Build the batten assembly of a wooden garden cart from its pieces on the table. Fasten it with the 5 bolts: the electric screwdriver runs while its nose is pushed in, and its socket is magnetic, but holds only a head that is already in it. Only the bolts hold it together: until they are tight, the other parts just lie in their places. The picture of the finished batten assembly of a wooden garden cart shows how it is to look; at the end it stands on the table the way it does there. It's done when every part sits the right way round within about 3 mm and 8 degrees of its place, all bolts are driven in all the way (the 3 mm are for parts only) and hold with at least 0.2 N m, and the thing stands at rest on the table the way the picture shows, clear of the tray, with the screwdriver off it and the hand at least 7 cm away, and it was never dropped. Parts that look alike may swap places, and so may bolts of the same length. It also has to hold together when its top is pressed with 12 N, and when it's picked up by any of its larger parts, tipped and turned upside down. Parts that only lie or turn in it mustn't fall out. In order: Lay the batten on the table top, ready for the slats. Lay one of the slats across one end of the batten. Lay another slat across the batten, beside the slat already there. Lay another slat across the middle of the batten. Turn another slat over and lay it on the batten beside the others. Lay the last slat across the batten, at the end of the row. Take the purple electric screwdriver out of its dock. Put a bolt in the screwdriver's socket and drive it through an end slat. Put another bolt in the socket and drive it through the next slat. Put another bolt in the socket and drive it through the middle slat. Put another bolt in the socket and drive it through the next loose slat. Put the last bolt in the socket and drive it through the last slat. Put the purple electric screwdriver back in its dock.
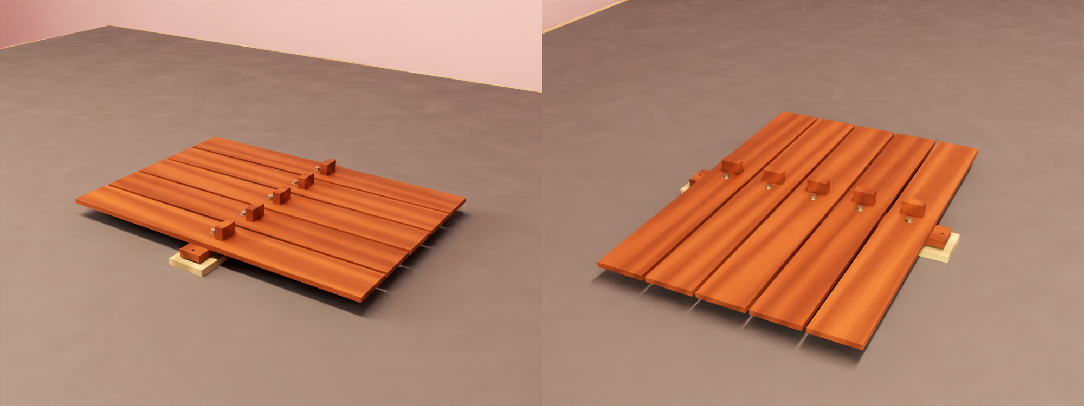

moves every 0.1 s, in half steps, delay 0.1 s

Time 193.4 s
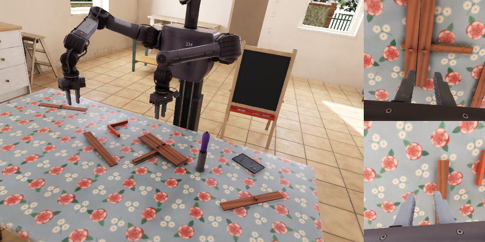C527 R382636531500600500569500573030e393542601 L488642532500600500432500427030e553544516

hold
hold
hold
L504496502
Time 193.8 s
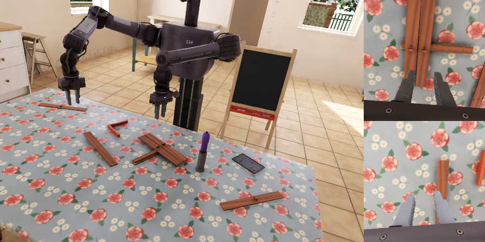C527 R382636531500600500569500573030e393542601 L488643532500600500432500427030e553544516

hold
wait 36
L504500502
L514502503500504500500
L527504505500508500500
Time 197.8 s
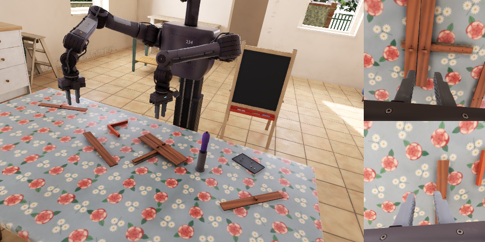C527 R382636531500600500569500573030e393542601 L489643532500600500431500428030e554544515

L548508506499514502500
L570510508499520502505
L585514509500526500500
L595518512500530500500
